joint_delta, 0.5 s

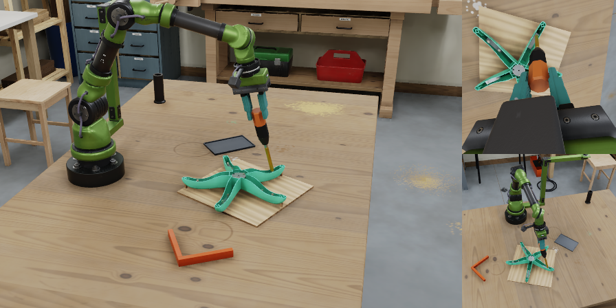R joints 5 22 12 85 -22 74 -104, 486 50 224, 20 8 -98, 98 -1 20, 31. Camera 788 -1380 809, -23 87 -44, 97 25 -1

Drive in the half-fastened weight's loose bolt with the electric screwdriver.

R444567486384405624502490
